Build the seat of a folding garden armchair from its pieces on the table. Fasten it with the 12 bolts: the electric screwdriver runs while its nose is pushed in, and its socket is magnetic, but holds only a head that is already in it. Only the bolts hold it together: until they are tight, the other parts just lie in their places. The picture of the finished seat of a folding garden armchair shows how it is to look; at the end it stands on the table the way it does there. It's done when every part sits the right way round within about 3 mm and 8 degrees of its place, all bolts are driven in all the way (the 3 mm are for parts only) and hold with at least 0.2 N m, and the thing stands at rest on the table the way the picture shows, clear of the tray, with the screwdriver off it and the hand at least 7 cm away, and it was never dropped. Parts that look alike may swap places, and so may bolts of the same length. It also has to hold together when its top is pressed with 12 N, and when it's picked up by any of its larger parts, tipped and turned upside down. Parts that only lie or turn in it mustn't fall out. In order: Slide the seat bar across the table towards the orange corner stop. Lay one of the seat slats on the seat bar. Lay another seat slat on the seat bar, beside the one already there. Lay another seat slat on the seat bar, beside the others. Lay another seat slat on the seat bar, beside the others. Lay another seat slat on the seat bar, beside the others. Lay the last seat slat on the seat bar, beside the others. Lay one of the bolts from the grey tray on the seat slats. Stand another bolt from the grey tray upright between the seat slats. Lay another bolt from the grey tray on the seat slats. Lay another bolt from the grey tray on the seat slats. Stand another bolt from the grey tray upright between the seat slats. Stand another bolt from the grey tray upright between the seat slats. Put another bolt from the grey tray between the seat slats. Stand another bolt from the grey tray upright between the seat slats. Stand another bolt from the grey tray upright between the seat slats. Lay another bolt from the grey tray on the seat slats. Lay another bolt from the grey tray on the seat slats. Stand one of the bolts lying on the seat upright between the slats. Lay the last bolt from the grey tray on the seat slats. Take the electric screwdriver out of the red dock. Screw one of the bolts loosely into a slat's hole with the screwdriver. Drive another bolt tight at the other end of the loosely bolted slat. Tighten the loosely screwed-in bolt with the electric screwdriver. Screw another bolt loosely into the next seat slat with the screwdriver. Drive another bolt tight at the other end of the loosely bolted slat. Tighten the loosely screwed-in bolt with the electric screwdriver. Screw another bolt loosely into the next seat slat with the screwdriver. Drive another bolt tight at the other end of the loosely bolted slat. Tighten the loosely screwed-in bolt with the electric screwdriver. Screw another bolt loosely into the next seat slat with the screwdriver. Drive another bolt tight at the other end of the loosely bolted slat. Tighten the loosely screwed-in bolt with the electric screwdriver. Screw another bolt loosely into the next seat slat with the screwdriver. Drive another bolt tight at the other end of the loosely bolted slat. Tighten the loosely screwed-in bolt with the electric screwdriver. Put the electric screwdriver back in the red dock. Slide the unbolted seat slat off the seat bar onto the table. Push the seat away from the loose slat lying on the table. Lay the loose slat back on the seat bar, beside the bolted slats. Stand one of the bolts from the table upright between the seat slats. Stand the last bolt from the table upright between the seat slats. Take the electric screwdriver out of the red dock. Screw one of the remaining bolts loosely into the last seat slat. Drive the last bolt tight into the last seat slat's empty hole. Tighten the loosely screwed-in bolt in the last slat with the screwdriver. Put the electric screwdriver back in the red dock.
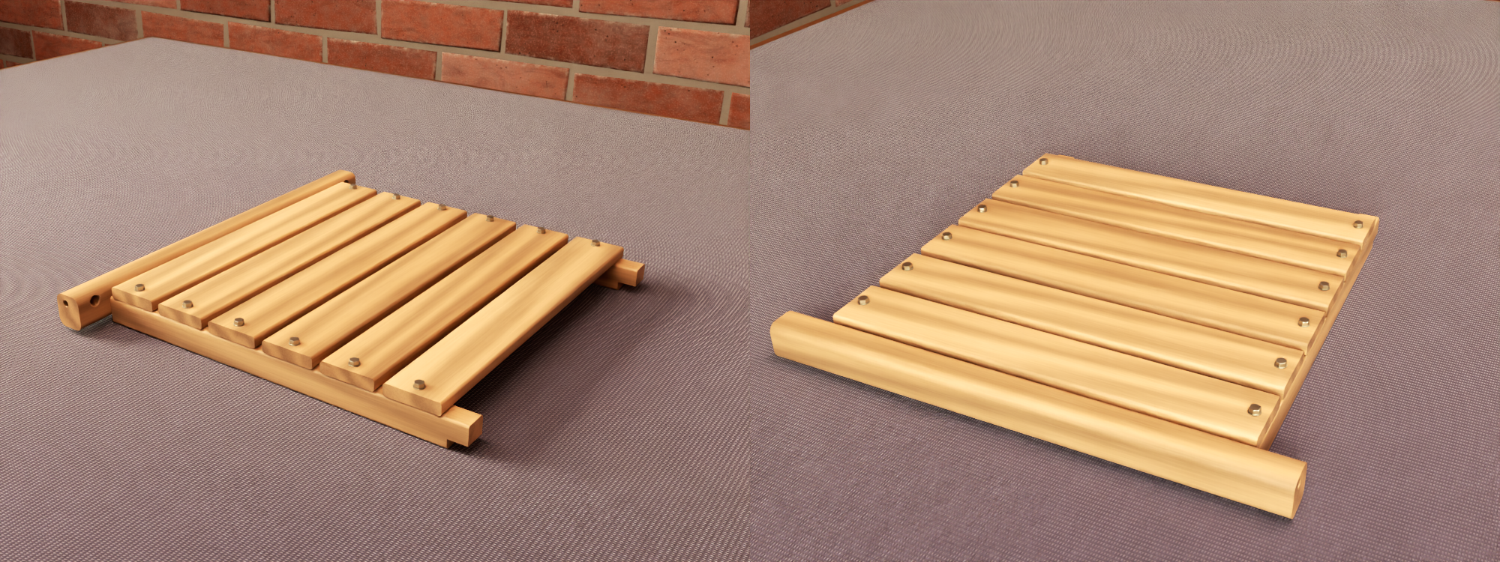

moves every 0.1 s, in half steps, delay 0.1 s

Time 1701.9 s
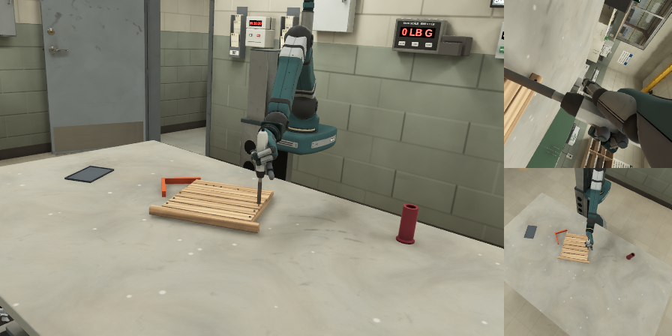C517 R506585537423535446554490417000t565596579i521532568m504534559e547504649

hold
hold
hold
hold
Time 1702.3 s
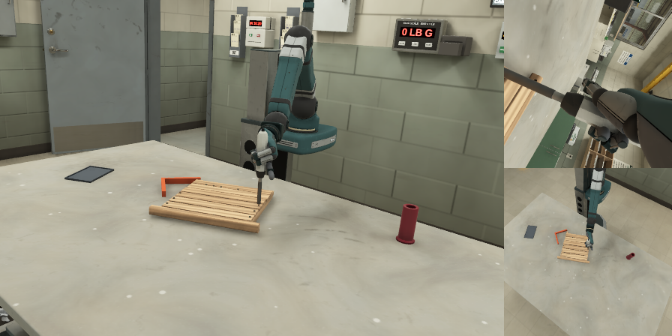C517 R506585537423535446554490417000t565596579i521532568m504534559e547504649

hold
hold
hold
hold
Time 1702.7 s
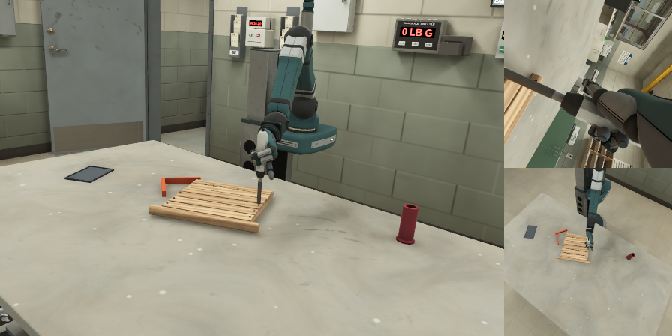C517 R506585537423535446554490417000t565596579i521532568m504534559e547504649

hold
hold
hold
hold
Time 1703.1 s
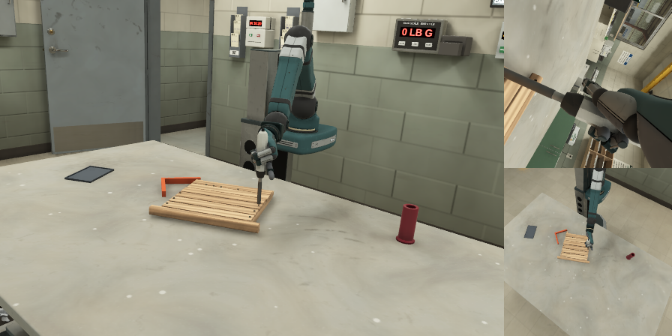C517 R506585537423535446554490417000t565596579i521532568m504534559e547504649

hold
hold
hold
hold
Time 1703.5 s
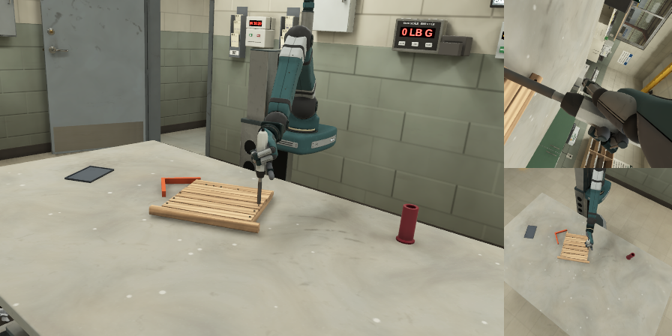C517 R506585537423535446554490417000t565596579i521532568m504534559e547504649

hold
hold
hold
hold
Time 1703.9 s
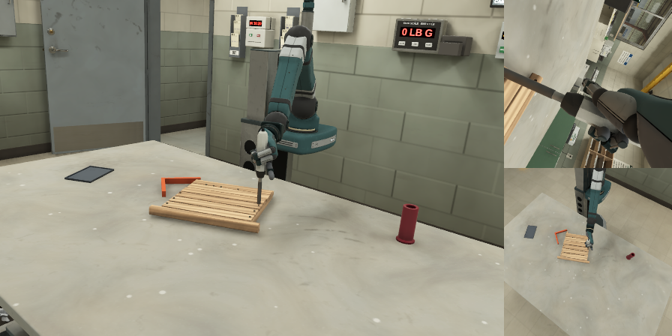C517 R506585537423535446554490417000t565596579i521532568m504534559e547504649

hold
hold
hold
hold
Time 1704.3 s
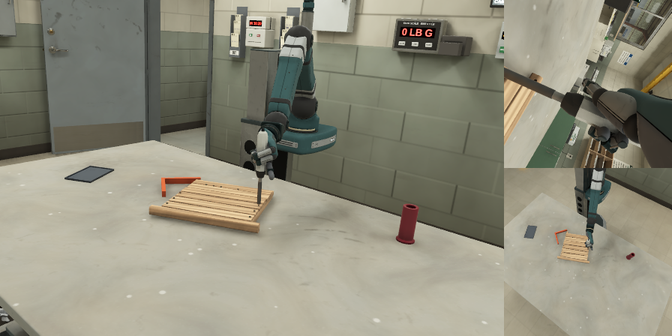C517 R506585537423535446554490417000t565596579i521532568m504534559e547504649

hold
hold
hold
hold
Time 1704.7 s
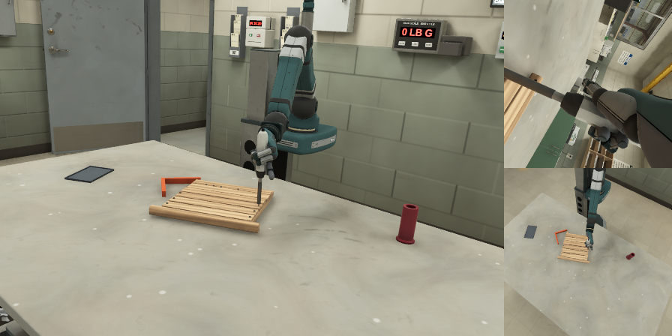C517 R506585537423535446554490417000t565596579i521532568m504534559e547504649

hold
hold
hold
hold
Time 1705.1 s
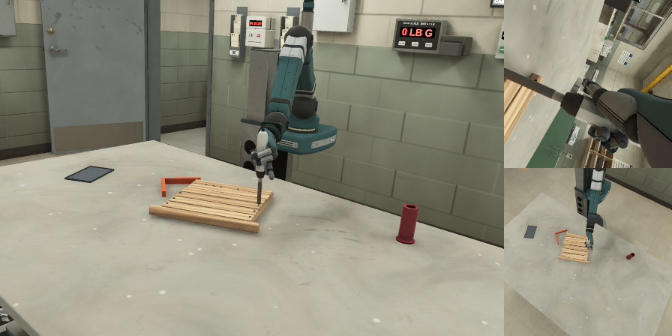C517 R506585537423535446554490417000t565596579i521532568m504534559e547504649

hold
hold
hold
hold
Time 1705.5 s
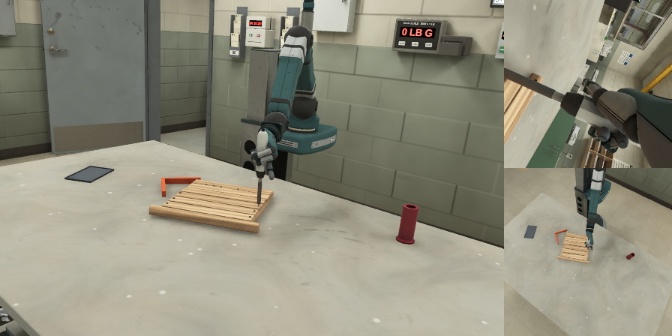C517 R506585537423535446554490417000t565596579i521532568m504534559e547504649

hold
hold
hold
hold
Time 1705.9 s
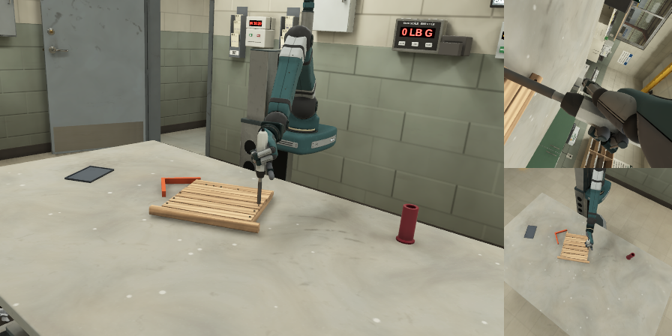C517 R506585537423535446554490417000t565596579i521532568m504534559e547504649

hold
hold
hold
R500496500
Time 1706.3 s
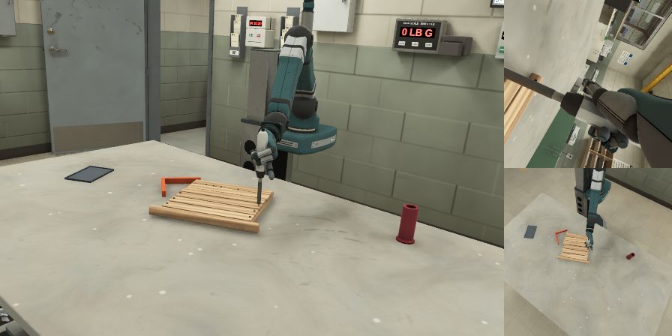C517 R506585537423535446554490417000t565596579i521532568m504534559e547504649

R500494500
hold
R500496500
hold
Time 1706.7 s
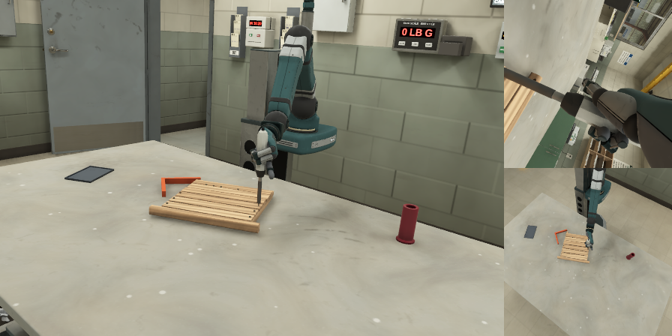C517 R506584537423535446554490417000t565596579i521532568m504534559e547503649

R502500500
hold
R502502500
hold
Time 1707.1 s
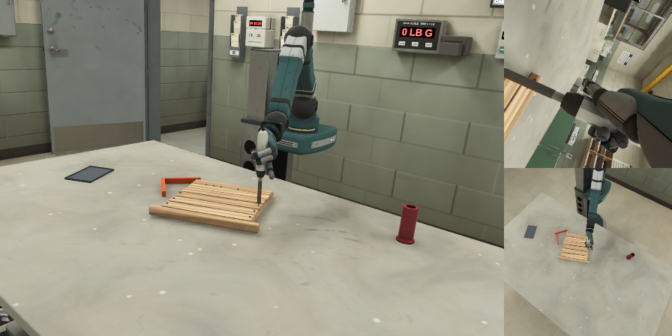C517 R506585537423535446555490417000t565596579i521532568m504534559e547504649

R500502500
hold
hold
hold
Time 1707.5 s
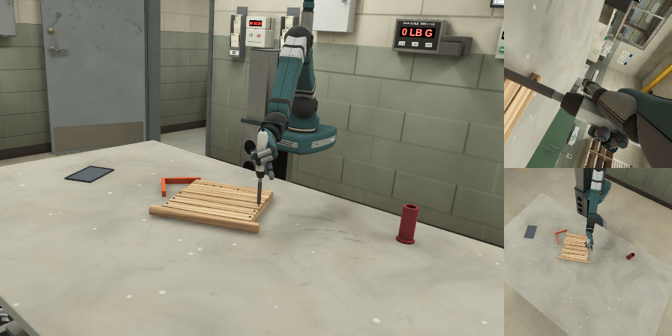C517 R506585537423535446554490417000t565596579i521532568m504534559e547504648

hold
hold
hold
hold
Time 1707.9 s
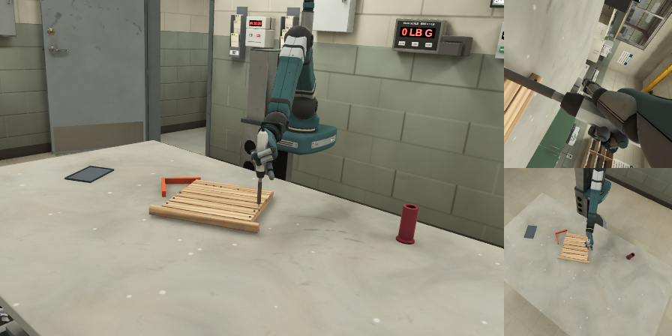C517 R506585537424535446554490417000t565596579i521532568m504534559e547504648

hold
hold
hold
hold
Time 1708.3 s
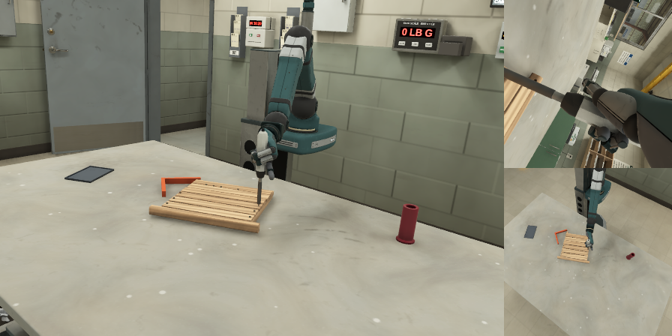C517 R506585537424535446554490417000t565596579i521532568m504534559e547504648

hold
hold
hold
hold
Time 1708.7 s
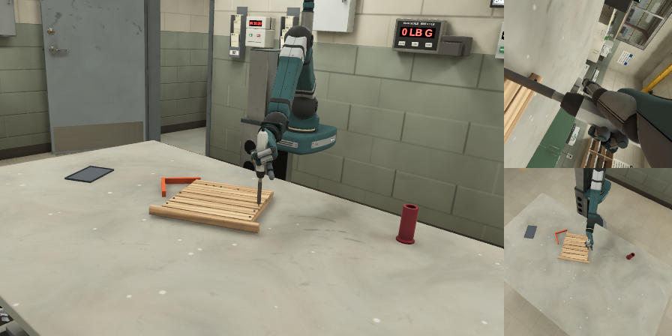C517 R506585537424535446554490417000t565596579i521532568m504534559e547504648

hold
hold
hold
hold
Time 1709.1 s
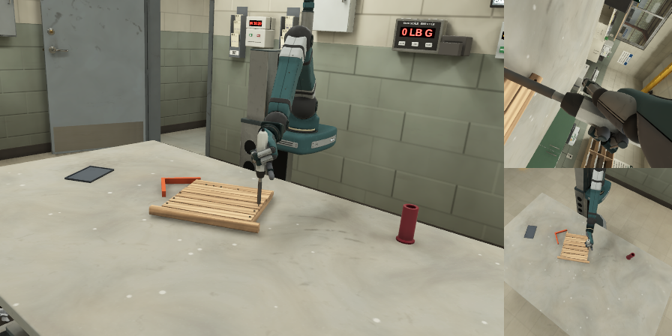C517 R506585537424535446554490417000t565596579i521532568m504534559e547504648

hold
hold
hold
hold
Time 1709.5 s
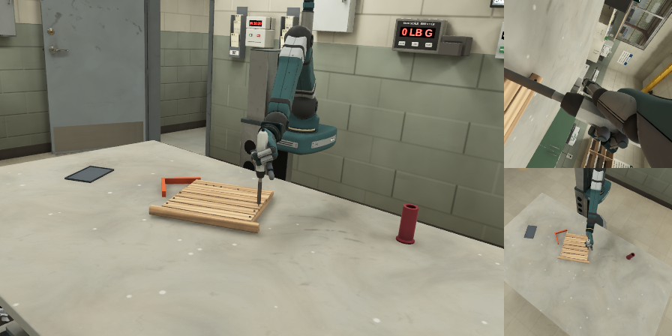C517 R506585537424535446554490417000t565596579i521532568m504534559e547504648

hold
hold
hold
hold
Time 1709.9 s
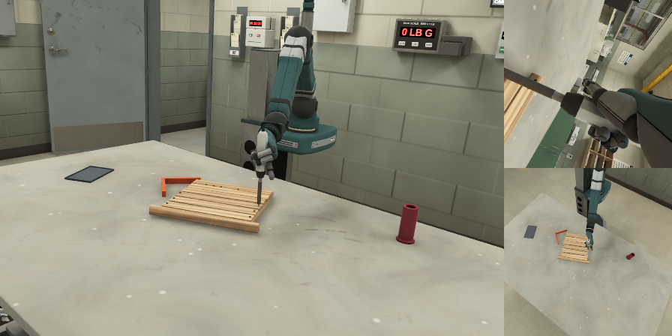C517 R506585537424535446554490417000t565596579i521532568m504534559e547504648

hold
hold
hold
hold
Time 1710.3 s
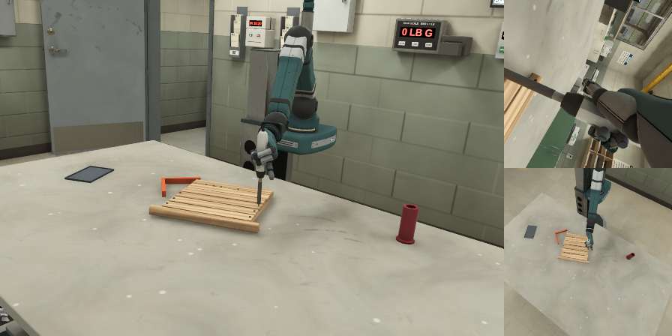C517 R506585537424535446554490417000t565596579i521532568m504534559e547504648

hold
hold
hold
hold
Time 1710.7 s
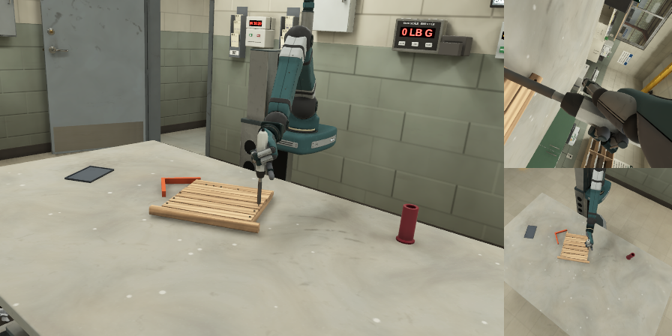C517 R506585537424535446554490417000t565596579i521532568m504534559e547504648

hold
hold
hold
hold
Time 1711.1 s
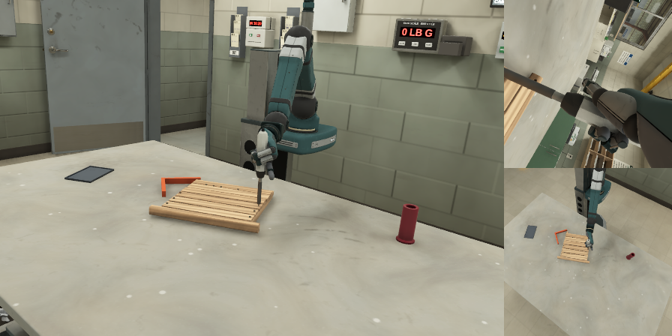C517 R506585537424535446554490417000t565596579i521532568m504534559e547504648

hold
hold
hold
hold
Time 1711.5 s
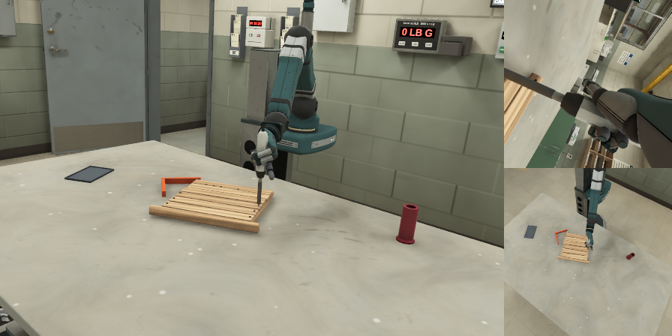C517 R506585537424535446554490417000t565596579i521532568m504534559e547504648

hold
hold
hold
hold
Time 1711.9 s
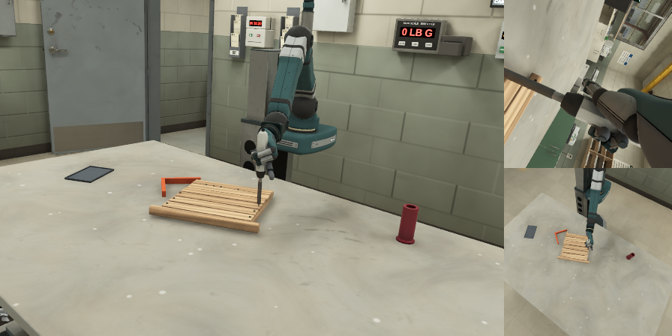C517 R506585537424535446554490417000t565596579i521532568m504534559e547504648

R500498500
R500496500
hold
R500494500
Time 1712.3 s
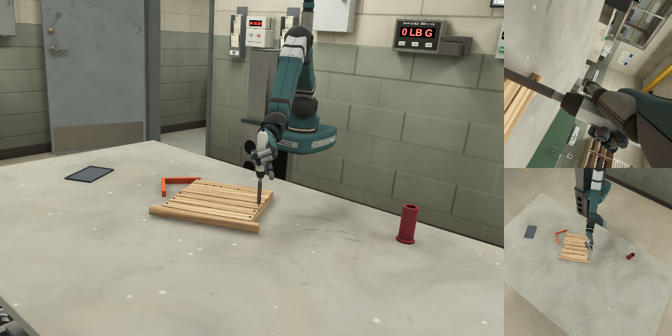C517 R506585537423535446554490417000t565596579i521532568m504534559e547504649

hold
R500498500
R500502502
hold
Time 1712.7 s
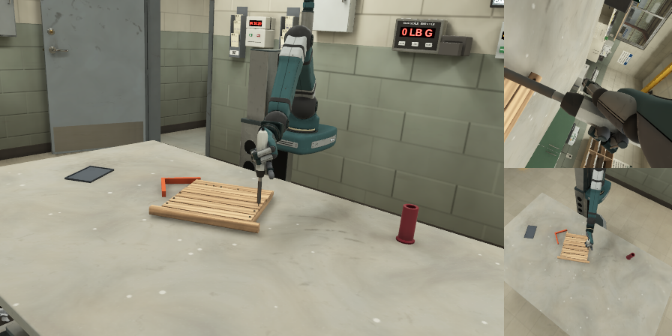C517 R506585537423535446554490417000t565596579i521532568m504534559e547504649

hold
R500500500
R500502500
hold
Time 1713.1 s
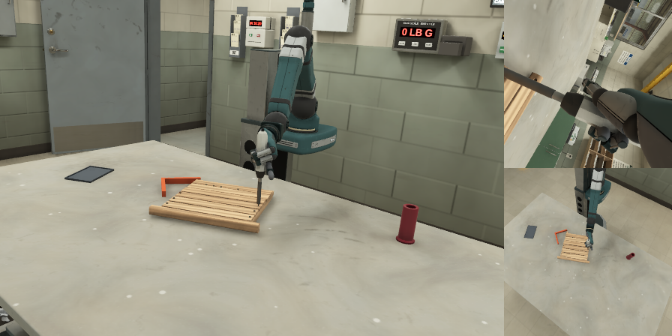C517 R506585537423535446554490417000t565596579i521532568m504533559e547504648

hold
hold
hold
hold
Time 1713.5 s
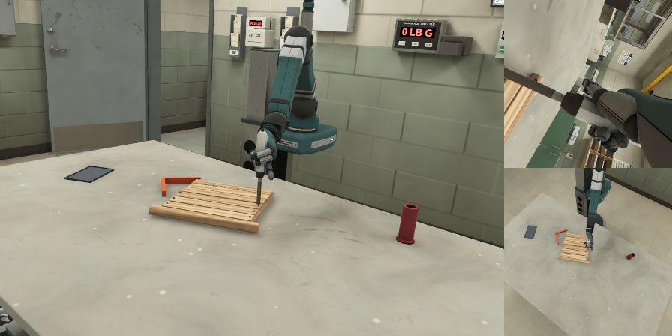C517 R506585537423535446554490417000t565596579i521532568m504533559e547504648

hold
hold
hold
hold
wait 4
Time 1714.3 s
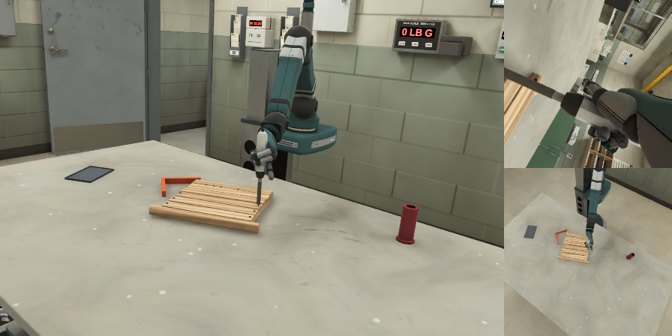C517 R506585537423535446554490417000t565596579i521532568m504533559e547504648

hold
hold
hold
hold
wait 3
